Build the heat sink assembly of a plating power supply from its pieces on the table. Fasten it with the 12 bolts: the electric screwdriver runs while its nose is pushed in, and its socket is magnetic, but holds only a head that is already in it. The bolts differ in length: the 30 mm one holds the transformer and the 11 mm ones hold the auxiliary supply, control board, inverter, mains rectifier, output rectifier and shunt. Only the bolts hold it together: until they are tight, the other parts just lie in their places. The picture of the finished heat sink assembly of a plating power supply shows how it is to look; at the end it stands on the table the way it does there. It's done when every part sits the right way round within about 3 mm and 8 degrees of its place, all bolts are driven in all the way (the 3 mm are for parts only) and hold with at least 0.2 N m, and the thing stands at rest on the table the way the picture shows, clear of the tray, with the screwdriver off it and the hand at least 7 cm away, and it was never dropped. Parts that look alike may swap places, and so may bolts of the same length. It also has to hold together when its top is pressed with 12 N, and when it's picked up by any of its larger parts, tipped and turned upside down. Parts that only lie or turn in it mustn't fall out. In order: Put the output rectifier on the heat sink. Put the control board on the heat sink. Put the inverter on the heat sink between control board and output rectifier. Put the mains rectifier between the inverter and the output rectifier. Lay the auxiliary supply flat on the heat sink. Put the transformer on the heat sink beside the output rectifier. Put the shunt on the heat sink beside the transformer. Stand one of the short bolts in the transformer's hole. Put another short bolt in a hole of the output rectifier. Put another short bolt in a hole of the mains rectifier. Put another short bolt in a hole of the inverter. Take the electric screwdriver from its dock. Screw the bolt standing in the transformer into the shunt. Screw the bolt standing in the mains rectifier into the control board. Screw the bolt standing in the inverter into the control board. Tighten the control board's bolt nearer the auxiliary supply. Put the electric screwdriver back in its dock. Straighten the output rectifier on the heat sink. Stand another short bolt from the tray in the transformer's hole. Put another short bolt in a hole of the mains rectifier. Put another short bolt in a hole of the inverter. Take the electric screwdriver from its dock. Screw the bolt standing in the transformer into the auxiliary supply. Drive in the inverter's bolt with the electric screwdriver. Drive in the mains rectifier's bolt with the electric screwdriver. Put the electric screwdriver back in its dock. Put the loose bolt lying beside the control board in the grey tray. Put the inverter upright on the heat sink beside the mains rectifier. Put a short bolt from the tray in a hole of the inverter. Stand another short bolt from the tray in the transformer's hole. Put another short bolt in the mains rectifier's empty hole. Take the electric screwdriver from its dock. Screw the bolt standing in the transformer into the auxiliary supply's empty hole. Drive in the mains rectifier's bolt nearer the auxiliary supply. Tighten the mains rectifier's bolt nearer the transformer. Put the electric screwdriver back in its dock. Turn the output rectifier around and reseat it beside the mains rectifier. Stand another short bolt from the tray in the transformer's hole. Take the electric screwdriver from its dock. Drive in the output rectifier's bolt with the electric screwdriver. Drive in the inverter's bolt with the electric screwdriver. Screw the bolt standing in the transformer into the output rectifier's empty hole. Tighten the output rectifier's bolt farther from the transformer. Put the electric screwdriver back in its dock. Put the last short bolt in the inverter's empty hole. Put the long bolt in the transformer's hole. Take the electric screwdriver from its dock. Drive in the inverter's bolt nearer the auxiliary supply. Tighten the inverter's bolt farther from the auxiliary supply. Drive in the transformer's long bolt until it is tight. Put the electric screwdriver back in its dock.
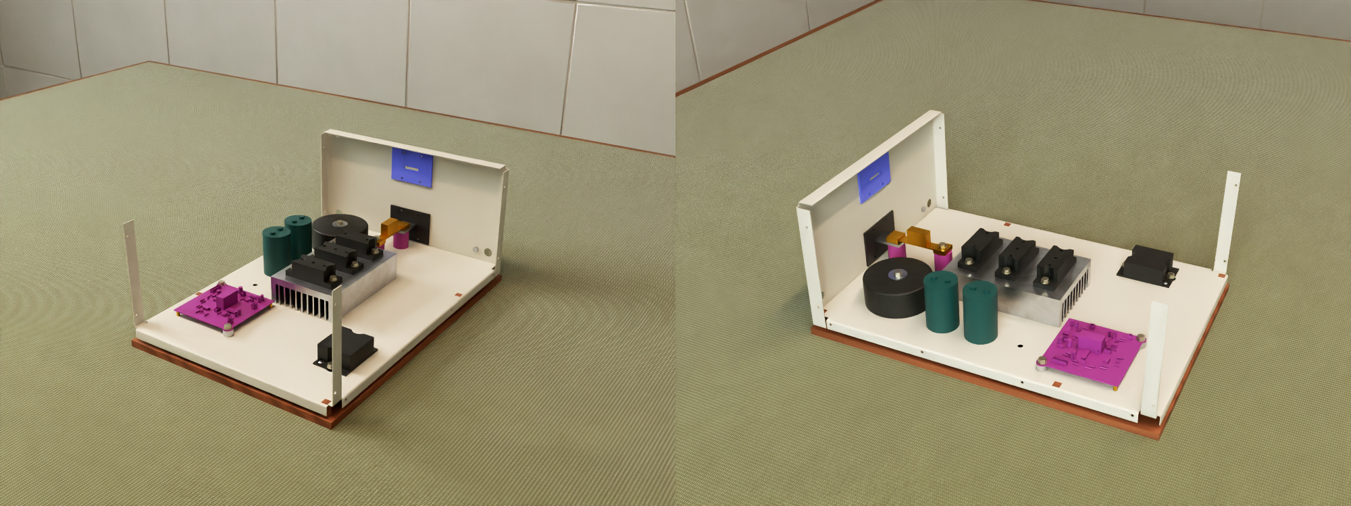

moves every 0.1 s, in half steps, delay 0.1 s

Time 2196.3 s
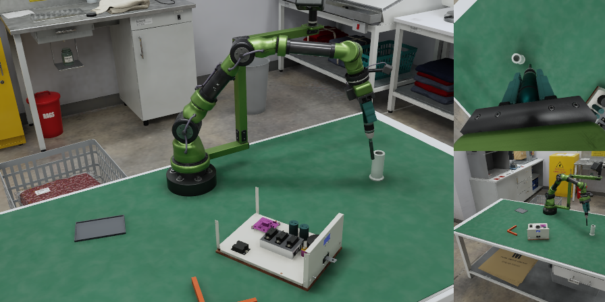C527 R607663621534594501505499400031e509608627

R528492552499490496500
R518494530
R508496515501498498500
hold
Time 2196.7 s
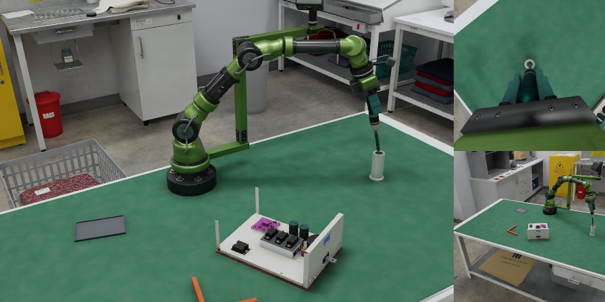C527 R613662631536593502511498401031e514612628

hold
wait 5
R500500500
R504506501499500502500
R508516500501500504500
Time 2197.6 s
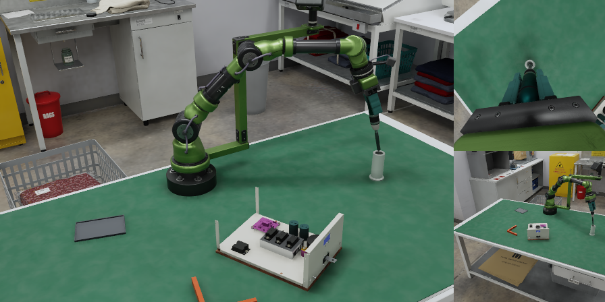C527 R613662631536593502511498401031e514612628

R513532504500500508500
R520544504498500512500e545548495
R521554506498500514500
R523556501500500515500
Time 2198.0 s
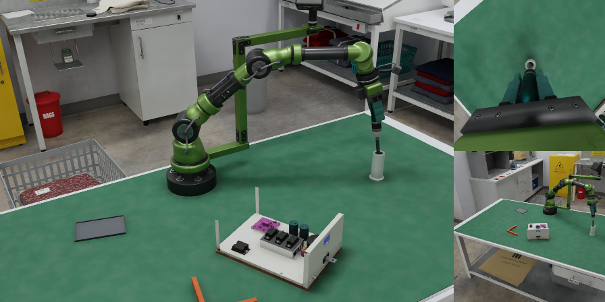C527 R616670631529596501511498401031e520619628

R520552504500500515500
R515546500498500512500
R510532503498500508500
R503520503
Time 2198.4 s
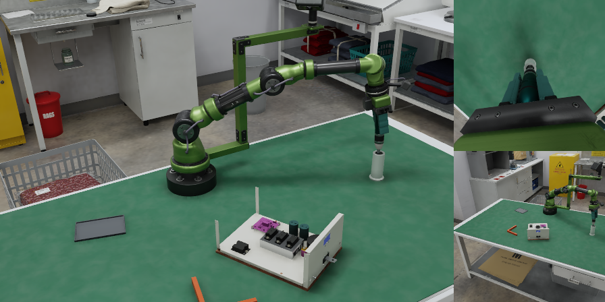C527 R620681632519598501511499401031e530633630

R502508501499500502500
hold
R500498500
hold
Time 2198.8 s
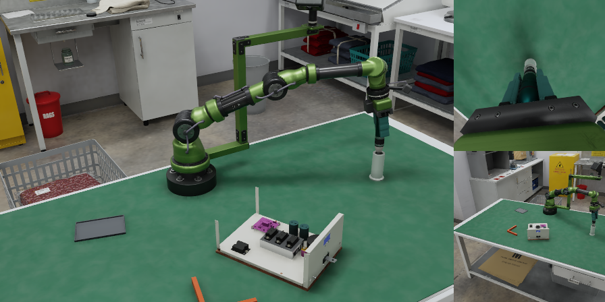C527 R620683632518598500511498401031e532637630

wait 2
R501498498
R502500499
hold
R500498500
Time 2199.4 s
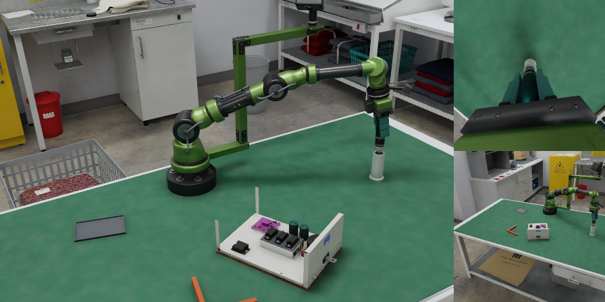C527 R620683632518598500511498401031e533638630

hold
hold
hold
R500502500
R500508500
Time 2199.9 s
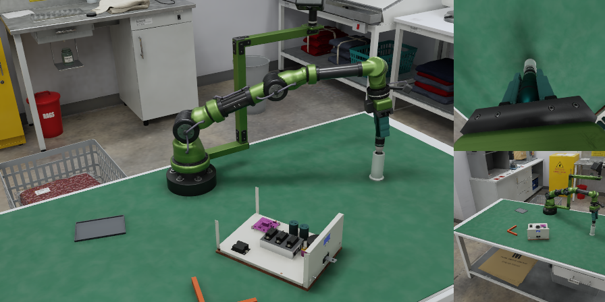C527 R620683632518598500511498401031e533638631

R500508500
R500506500
R500506500
R500506500
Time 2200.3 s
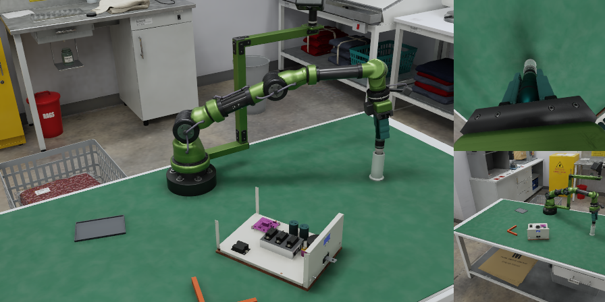C527 R621685632518598500511498401031e532638630

hold
R498502499
hold
hold
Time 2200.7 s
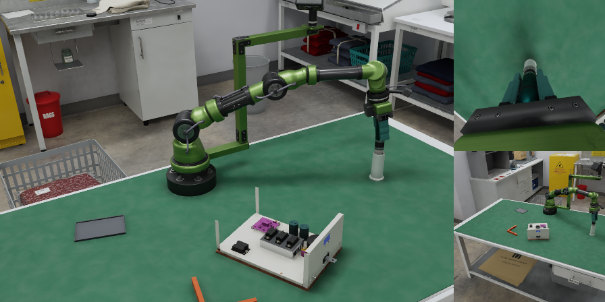C527 R620686632518598500511498401031e532637630

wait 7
R500500500
hold
R500500500
R500500500
R500500500
R500500500
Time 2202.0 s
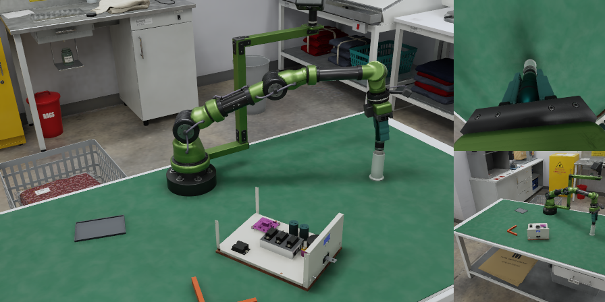C527 R621686632518598500511498401031e532637630

R500500500
R500500500
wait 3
Re500500513
hold
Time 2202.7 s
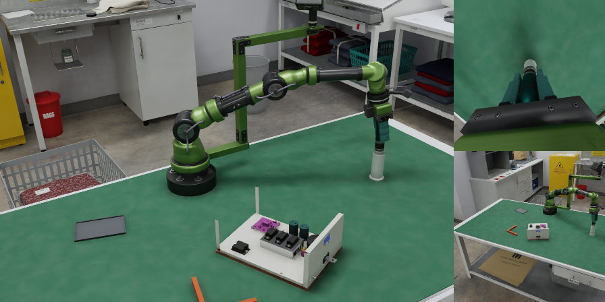C527 R621686632518598500511498401031e532637630

R499500502
R500502500
hold
hold
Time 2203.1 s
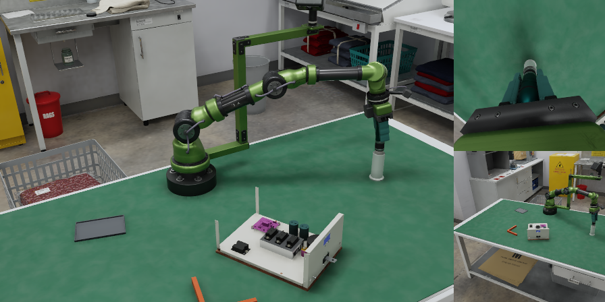C527 R621687632518598500511498401031e532637632

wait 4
R499502502500500500521
R500504500
hold
hold
hold
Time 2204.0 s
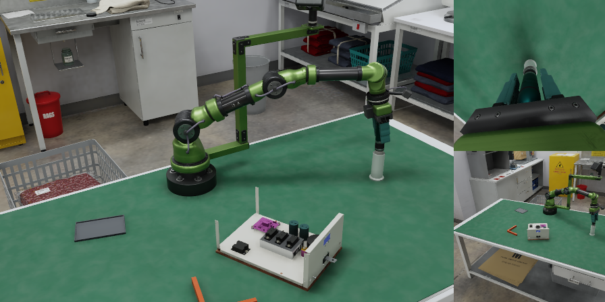C527 R621687632518598500511498401051e532637632

hold
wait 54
R498494499
R498486499501500498500
R494472498502500494500
